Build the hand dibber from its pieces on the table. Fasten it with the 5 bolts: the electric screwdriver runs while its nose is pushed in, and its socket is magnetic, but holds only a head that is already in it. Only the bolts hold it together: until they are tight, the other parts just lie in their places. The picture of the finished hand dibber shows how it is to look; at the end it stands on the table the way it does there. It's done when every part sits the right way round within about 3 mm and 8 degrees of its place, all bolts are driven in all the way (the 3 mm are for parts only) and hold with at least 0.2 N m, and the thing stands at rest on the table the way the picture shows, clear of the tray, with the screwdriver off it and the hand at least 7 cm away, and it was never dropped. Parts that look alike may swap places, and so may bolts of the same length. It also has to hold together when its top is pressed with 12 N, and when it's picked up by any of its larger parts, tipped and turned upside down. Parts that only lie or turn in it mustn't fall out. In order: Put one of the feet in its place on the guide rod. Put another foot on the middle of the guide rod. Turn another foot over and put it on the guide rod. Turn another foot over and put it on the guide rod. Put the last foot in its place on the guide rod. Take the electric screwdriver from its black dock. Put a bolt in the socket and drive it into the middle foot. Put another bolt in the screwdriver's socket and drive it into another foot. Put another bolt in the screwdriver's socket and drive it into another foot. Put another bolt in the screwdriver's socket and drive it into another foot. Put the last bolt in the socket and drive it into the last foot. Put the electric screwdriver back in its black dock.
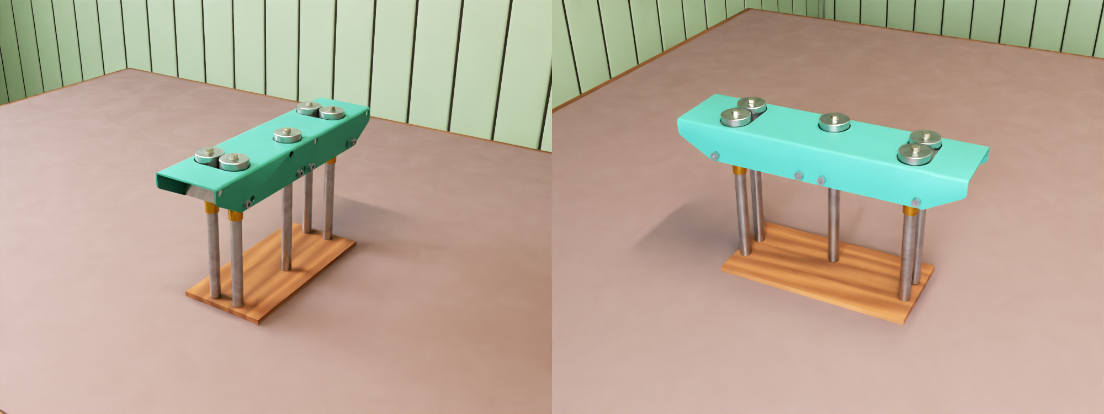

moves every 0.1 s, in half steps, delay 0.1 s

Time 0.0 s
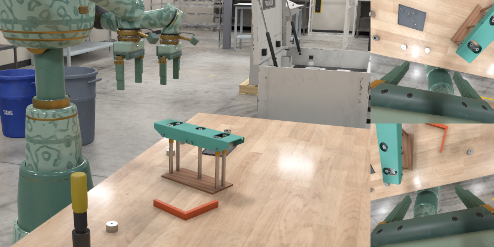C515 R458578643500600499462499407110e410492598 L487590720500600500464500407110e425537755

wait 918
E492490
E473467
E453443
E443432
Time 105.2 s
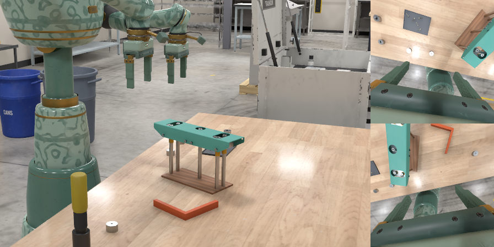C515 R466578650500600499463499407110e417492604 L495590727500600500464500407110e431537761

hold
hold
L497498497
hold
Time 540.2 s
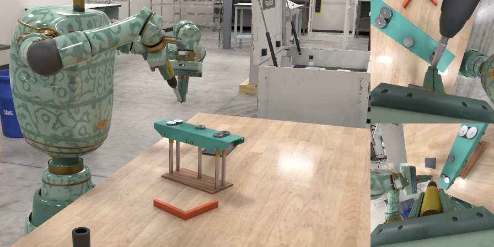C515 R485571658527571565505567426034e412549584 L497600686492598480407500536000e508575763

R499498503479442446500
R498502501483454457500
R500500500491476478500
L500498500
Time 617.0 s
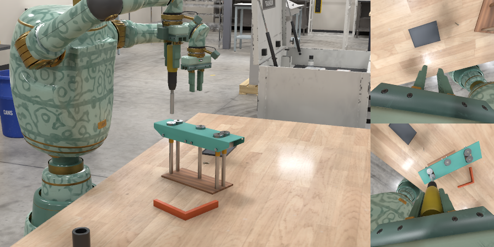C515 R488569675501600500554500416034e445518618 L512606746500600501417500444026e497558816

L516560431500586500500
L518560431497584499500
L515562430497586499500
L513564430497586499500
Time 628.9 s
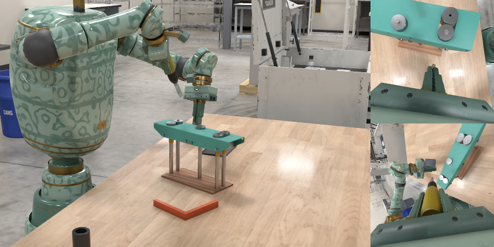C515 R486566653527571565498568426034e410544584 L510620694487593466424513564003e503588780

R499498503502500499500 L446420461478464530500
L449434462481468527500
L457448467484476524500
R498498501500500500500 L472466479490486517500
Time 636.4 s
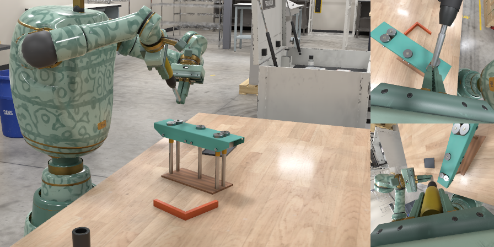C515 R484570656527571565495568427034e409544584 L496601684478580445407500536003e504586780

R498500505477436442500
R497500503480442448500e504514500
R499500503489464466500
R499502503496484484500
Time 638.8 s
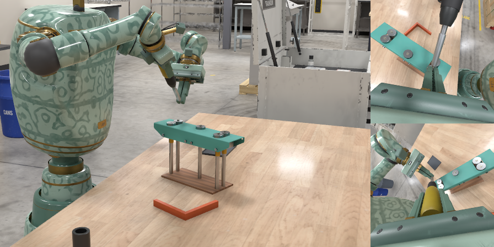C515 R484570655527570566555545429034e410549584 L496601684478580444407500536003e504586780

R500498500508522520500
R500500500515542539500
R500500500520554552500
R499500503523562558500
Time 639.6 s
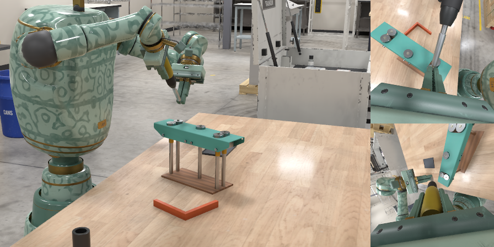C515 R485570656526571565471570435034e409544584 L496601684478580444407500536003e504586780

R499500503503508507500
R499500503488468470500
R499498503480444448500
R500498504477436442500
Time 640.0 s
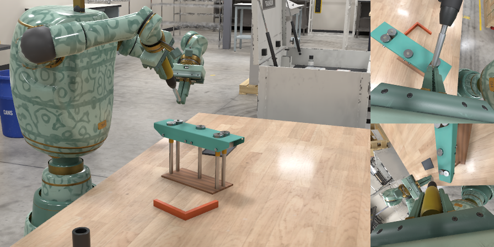C515 R485570656526571565460569440034e409542584 L497601684478580445407500536003e504586780

R500500506478434438500
R500500504478436440500
R498500505477438442500
R498500505480446450500
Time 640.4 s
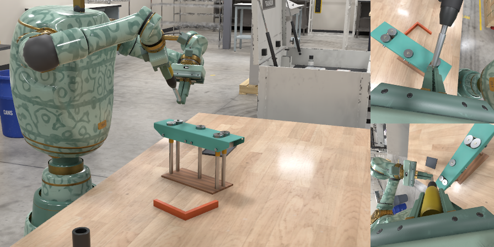C515 R484570656527571565523561424034e410547584 L497601684478580445407500536002e504586780

R500500504488466468500
R499500503
hold
hold
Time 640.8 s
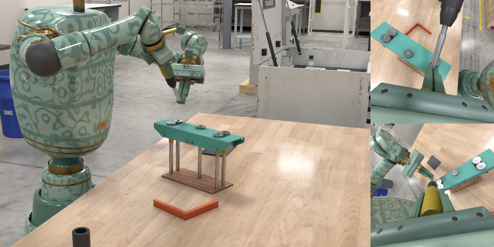C515 R484570656527571565554545429034e411549584 L497601684478580445407500536002e504586780

hold
hold
hold
hold
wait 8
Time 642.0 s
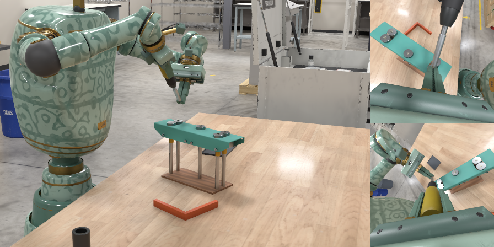C515 R484570656527571565554545429034e411550584 L497601684478580445407500536002e504586780

hold
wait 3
R499500503501500502500
R500498500506508509500
R500496500508516516500
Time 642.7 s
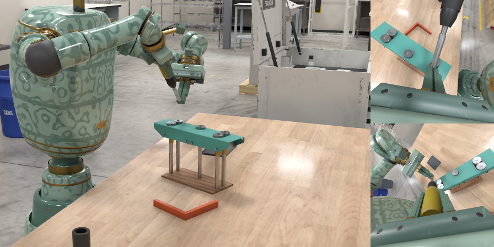C515 R484570656527571565554545429034e411550584 L496601684478580445407500536002e504586780

R500494496508522520500
R501490491508522520500e496482500
R500488489508524520500
R501486491509524522500
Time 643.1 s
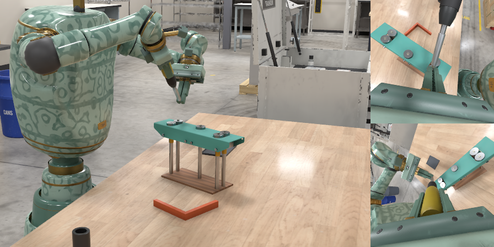C515 R485570655526571566536556425034e411547584 L496601684478580444407500536003e505586779

R501484491509524522500
R499488492508522520500
R500490494510522520500 L498502501
R500494496509522518500
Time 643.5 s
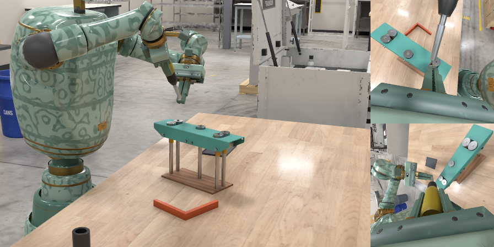C515 R485567653526571565512565425034e410545584 L496601684478580444407500536003e505586779

R499496498504514511500
R498496501
hold
R498496501502500499500
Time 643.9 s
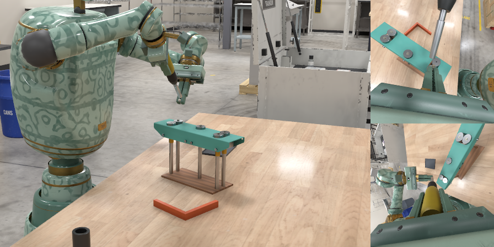C515 R485566653527571565498568427034e409544584 L496601684478580444407500536003e505587779

hold
R498498501
hold
hold
hold
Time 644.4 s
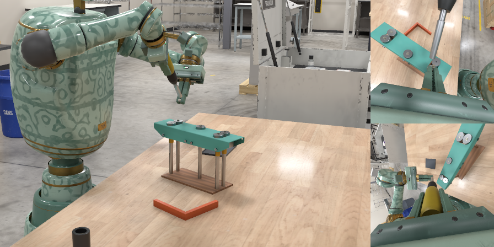C515 R485566653527571565498568427034e409544584 L496601684478580444407500536003e505587779

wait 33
R499498503
R494504507
R491508510
R493508509
R495506509
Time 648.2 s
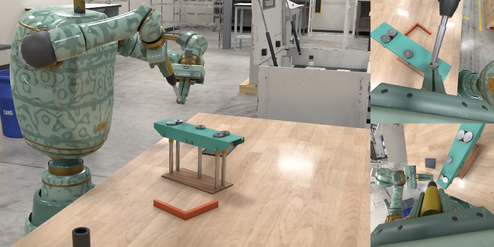C515 R484568654527571565498568427034e409544584 L496601684478580444407500536003e505587779

R497506508
R498504507499496496500 L500496500
R500502506493482483500
R502500506490468469500
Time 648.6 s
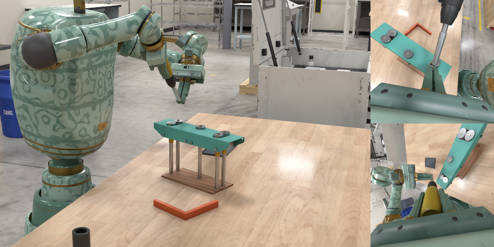C515 R484570656527571565502567426034e409545584 L497601684478580444407500536003e505586779

R500498504486458460500
R499498503483454457500 L498500501
R499500503485460463500
R499500503494478479500
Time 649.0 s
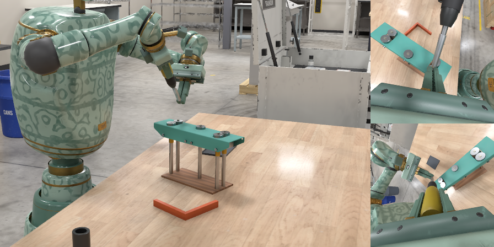C515 R484570656527571566543552426034e411548584 L496601684478580444407500536003e505586779

R499500503506512510500 L498498501
R499498503515540539500
R499500503521556554500
R501500502523562558500
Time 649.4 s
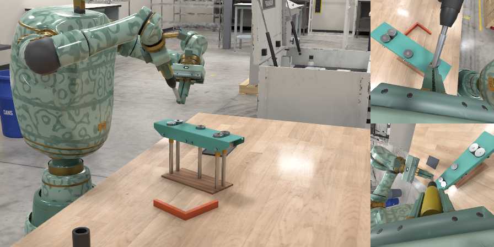C515 R484570656526571566525561425034e411548584 L496601684478580444407500536003e505586779

R500500500523566560500e494474502
R498500501523564560500
R498500501521558554500
R498498501515540537500
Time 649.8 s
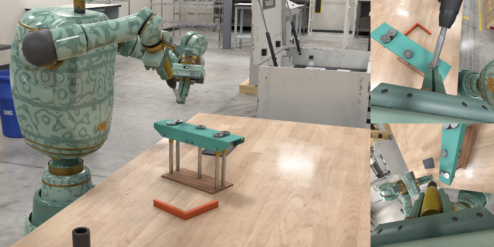C515 R485570657526571566461570440034e409543584 L496601684478580444407500536003e505586779

R498498501500500500500
R498496501486462465500
R498496501479442446500
R498498501477436440500e506514500
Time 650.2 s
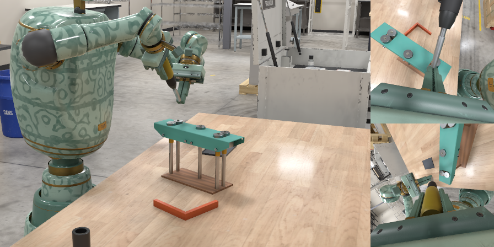C515 R485570657526571565471570435034e409543584 L496601684478580444407500536002e505586779

R499498503477436440500
R499496503478438444500
R499496503479442446500
R499500503484452455500
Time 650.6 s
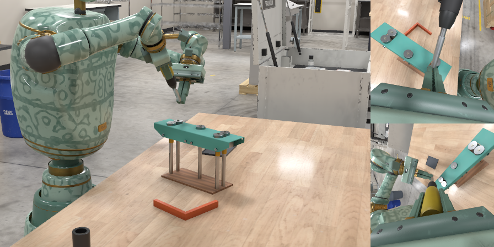C515 R485571656527571565534556425034e411547584 L496601684478580444407500536002e505587779

R498500501492472475500
hold
hold
hold
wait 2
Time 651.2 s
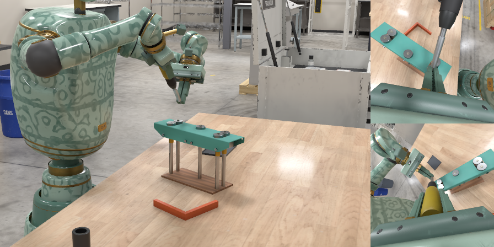C515 R485571656527570566555545430034e411550584 L496601684478580444407500536003e505587779

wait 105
L498500501500500500515
L498500501500500500512
hold
hold
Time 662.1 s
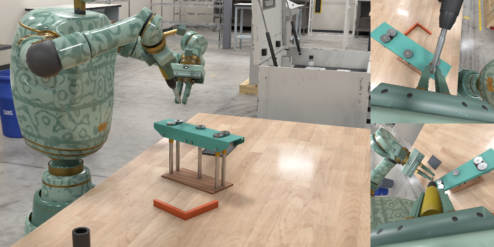C515 R485571656526570566555545430034e412550584 L496601684478580444407500536015e505587779

R498496501 L500498500
R498496501499500498500 L501496502
L504492509
R498496501 L507486523
R500494504494500502500 L511482539503496503500
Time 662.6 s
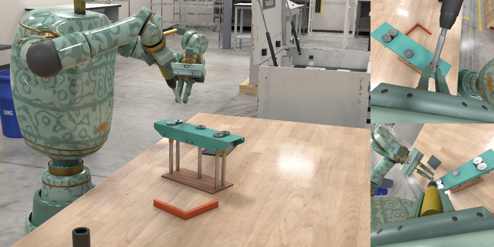C515 R485571656527571566555545430034e411550584 L497600685478580444407500536015e505586780

R500492515481498505500 L516482556511486506500
R504492531466496511500 L516484573520474512500
R508490546449496518500 L514490589528460517500
R511490556439496520500 L512496596533450519500
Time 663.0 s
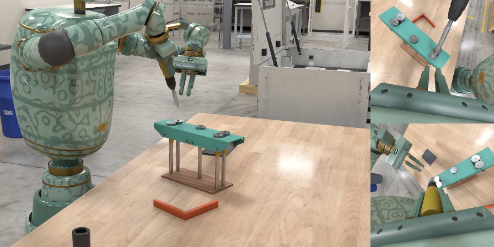C515 R485570660520584551554534423034e418543587 L500597698481584450403491522015e506580790

R513492561437496520500 L512496603535442518500
R512494558443496518500 L513494604537440518500
R509496544456496515500 L514492602536438516500
R505500528471496509500 L516490601535436512500
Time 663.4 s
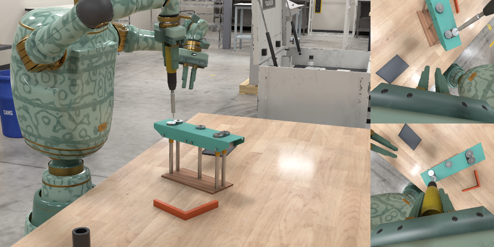C515 R488569673505599509553506416034e439522609 L503595720487593466406478475015e503567805

R501502513486498503500 L515492604533434508500
R499500503 L514492606532436505500
R498498501500500500500 L515494608533434502500
L514494600530438499500
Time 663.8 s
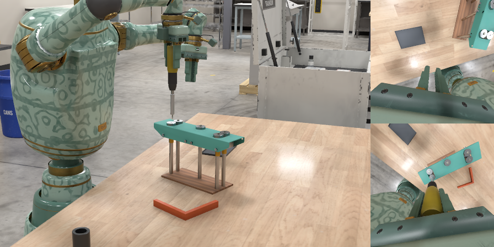C515 R488570675501600500554499416034e444517619 L506594743495599484431485429015e496556818

L511494584525446497500
L509494561518458497500
L504498537512476497500
L500500517506490498500
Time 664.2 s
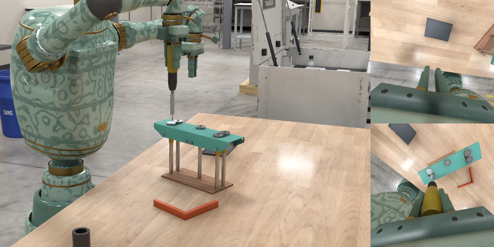C515 R488570675501600500554499416034e444517619 L508593759500600498461498408015e489552826

L500498506502496499500
hold
hold
hold
hold
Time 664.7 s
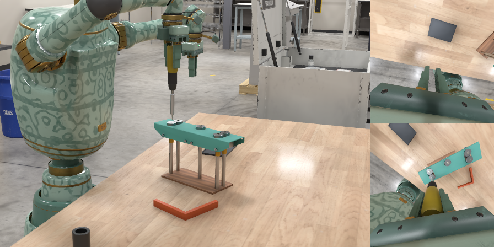C515 R489570675501600500554499416034e444517619 L509593760500600500464500407015e488552827

hold
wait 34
R497500499
R495504498
R493506498
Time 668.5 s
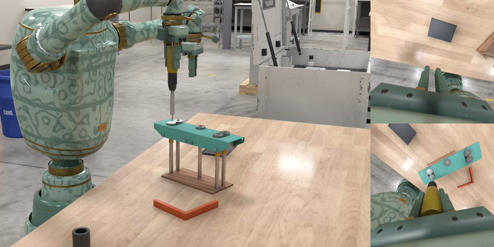C515 R488570675501600500554499416034e444517619 L509593760500600500464500407015e488552827

R496506500
hold
R497500499
hold
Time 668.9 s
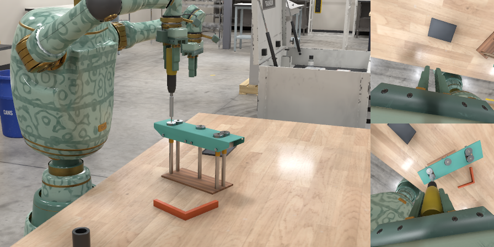C515 R488571675501600500554499416034e444518618 L509593760500600500464500407015e488552827

hold
R498498501
R499500503
hold
hold
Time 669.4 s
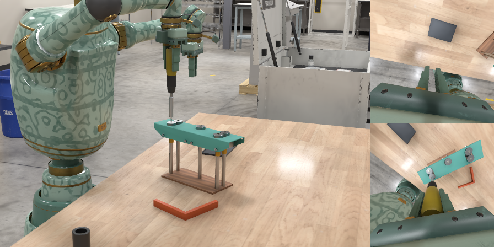C515 R488572675501600500554499416034e444518618 L509593760500600500464500407015e488552827

R498498501
R498500501
R498504501
R498504501501500502500
hold
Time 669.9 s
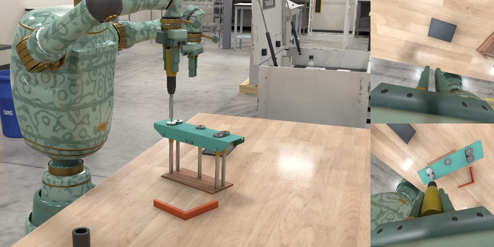C515 R488573675501600500554499416034e444519618 L509593760500600500464500407015e488552827

hold
R498498501
hold
hold
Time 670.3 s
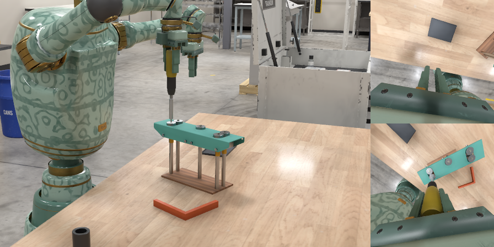C515 R488573675501600500554499416034e444519618 L509593760500600500464500407015e488552827

hold
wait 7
R497502499
R497508499
R498510501500502500500
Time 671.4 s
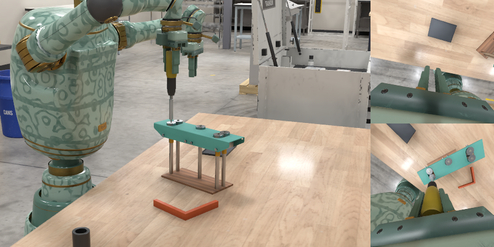C515 R488574675501600500554499416034e444519618 L509593760500600500464500407015e488552827

R498510501
R498512501501502502500
hold
hold
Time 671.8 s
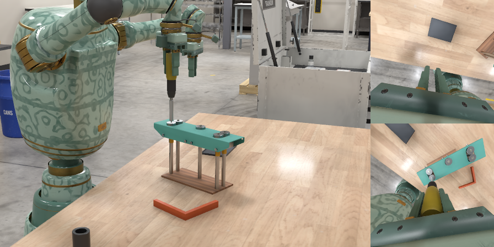C515 R488575675501600500553499415034e445520618 L508592760500600500464500407015e488552827

R498508501
R498510501501502502500
hold
R498508501501502502500
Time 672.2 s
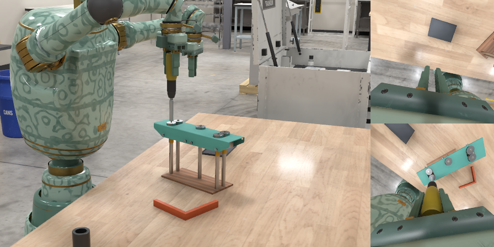C515 R488576675501600500552499415034e445520618 L508592760500600500464500407015e488552827

R498510501
R498510501501502502500
hold
hold
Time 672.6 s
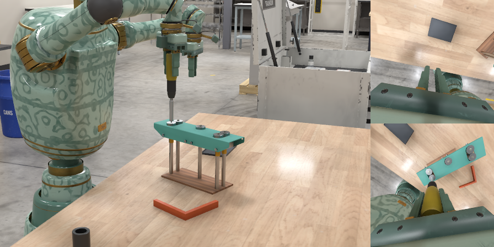C515 R488576675501600500551499414034e445520618 L508592760500600500464500407015e488552827

R498510501501502502500
hold
hold
R497510499
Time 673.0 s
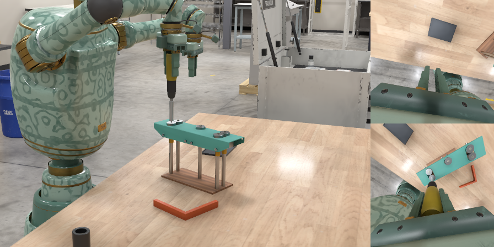C515 R488576675501600499550499414034e445520618 L508592760500600500464500407015e488552827

R497510499501502502500
hold
hold
R498510501501502502500
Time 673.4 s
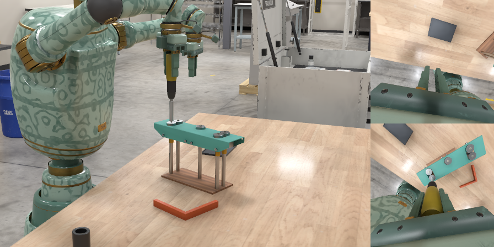C515 R488576675501600500550499413034e445520618 L508592760500600500464500407015e488552827

hold
R498510501
hold
R498510501501502502500
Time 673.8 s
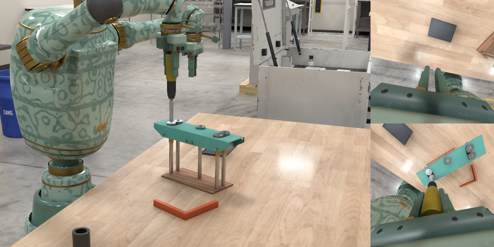C515 R488576675501600500549499413034e445520618 L508592760500600500464500407015e488552827

hold
R497510499
R497510499501502502500
hold
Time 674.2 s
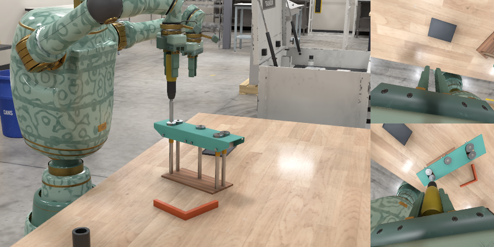C515 R488576675501600500548499412034e445520618 L508592760500600500464500407015e488552827

R498510501
hold
R498512501501502502500
hold
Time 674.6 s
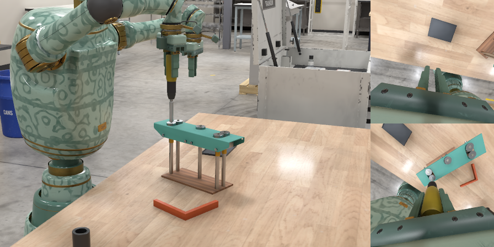C515 R488577675501600500547499412034e445520618 L508592760500600500464500407015e488552827

hold
R498510501501502502500
hold
hold
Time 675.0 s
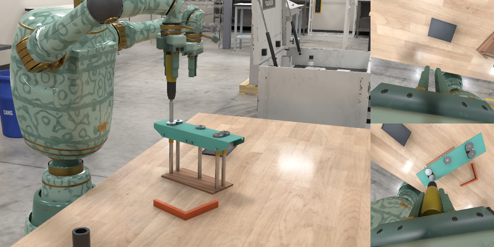C515 R488577675501600499546499411034e445520618 L508592760500600500464500407015e488552827

R497510499501502502500
hold
hold
R498510501
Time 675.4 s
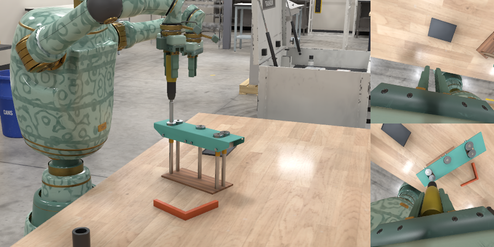C515 R488577675501600500545499411034e445520618 L508592760500600500464500407015e488552827

R498510501501502502500
hold
R498510501501502502500
hold
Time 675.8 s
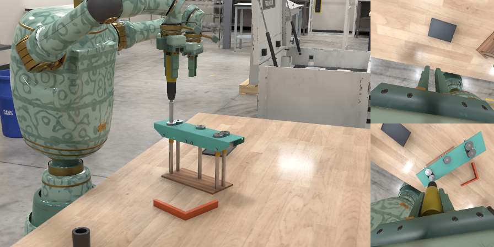C515 R488577675501600500545499411034e445520618 L508592760500600500464500407015e488552827

R500498500500500500500
hold
hold
hold
